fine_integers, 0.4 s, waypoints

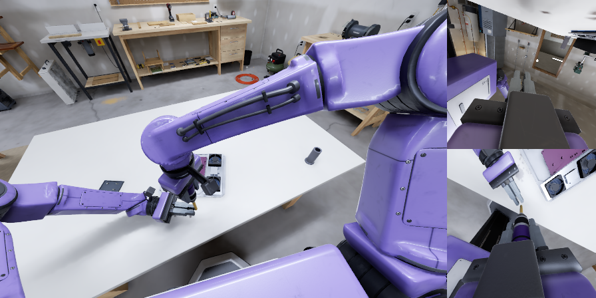R 326 34 260, 0 0 -100, 78 -63 0, 32. L 333 52 104, -32 -95 0, 95 -32 0, 9. Base. Camera 126 -18 653, 64 -15 -75, -22 -97 0
32637,3371,25976,28363,13497,-26,3217,33326,5162,10419,14482,10344,-14491,874,0,0,0

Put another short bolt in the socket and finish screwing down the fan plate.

40993,-2924,20254,28358,13509,5,13,39338,15707,9311,17557,13037,-11898,937,-1,0,0
